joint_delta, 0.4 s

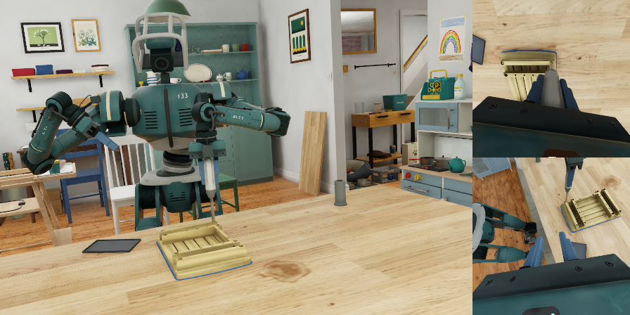R joints 42 51 -16 120 107 -95 141, 375 -171 294, 0 70 -71, 99 8 8, 32. L joints 74 31 -70 98 78 -103 63, 467 120 174, 1 0 -100, 1 100 0, 30. Torso joints 371. Base. Camera 1742 61 447, -98 11 -16, 13 99 -8

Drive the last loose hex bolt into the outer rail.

R500501501500500500500500 L543424478439517498524471 T499 B500500500
